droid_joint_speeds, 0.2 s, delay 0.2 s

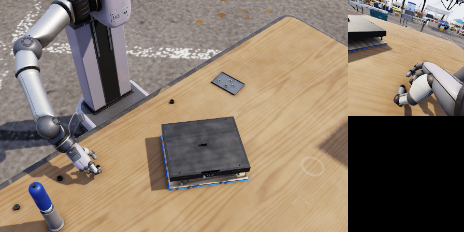R joints 90 71 71 58 -42 -40 -8, 573 -435 786, 11 52 -85, 96 -28 -4, 19, tips 14 17 91, 14 62 92, 6 36 63, -8 34 55. Torso joints 648. Base. Camera 1203 -682 1788, -47 43 -77, 66 75 1

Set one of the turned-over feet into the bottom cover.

[0.05, -0.01, -0.03, 0.00, -0.07, -0.03, 0.07, 0.78, 0.000, 0.005, 0.000, 0.002, -0.006, 0.001, 0.000, 0.000, 0.000, 0.000, 0.000, 0.000, 0.000, 0.000, 0.000, 0.00]
